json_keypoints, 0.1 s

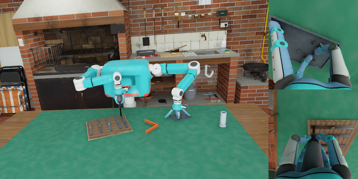R 311 -25 902, -1 0 -100, 93 -36 -1, 22, tips 0 -17 123, 17 0 123, 0 19 122, -19 0 123. L 317 437 762, -1 0 -100, 99 12 -1, 11, tips 0 12 111, 95 0 110, 0 -12 111, -95 0 110. Base. Camera 1813 335 1543, -93 -14 -33, -13 99 -7
{"right": {"points": [312.3, -24.3, 1021.8, 291.2, -17.0, 902.0, 330.7, -32.4, 901.6], "thumb": [0.0, -16.8, 122.6], "index": [17.0, 0.0, 122.6], "middle": [0.0, 18.9, 122.0], "ring": [-18.5, 0.0, 122.7]}, "left": {"points": [317.5, 436.6, 881.7, 332.5, 438.7, 761.7, 301.3, 434.8, 761.8], "thumb": [0.0, 12.4, 110.5], "index": [94.9, 0.0, 109.8], "middle": [0.0, -12.4, 110.7], "ring": [-94.6, 0.0, 110.0]}, "base": [0.0, 0.0, 0.000]}

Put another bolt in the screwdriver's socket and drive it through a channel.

{"right": {"points": [312.4, -24.2, 1017.4, 297.8, -20.2, 897.5, 323.5, -30.2, 897.2], "thumb": [2.0, 5.2, 109.6], "index": [-13.0, -5.0, 102.6], "middle": [7.0, -8.0, 105.2], "ring": [7.4, -4.0, 106.7]}, "left": {"points": [318.2, 436.5, 881.2, 333.7, 438.6, 761.1, 301.3, 434.6, 761.3], "thumb": [0.0, 13.2, 111.1], "index": [96.9, 0.0, 107.8], "middle": [0.0, -13.0, 111.4], "ring": [-96.6, 0.0, 108.1]}, "base": [-0.2, 0.0, 0.000]}
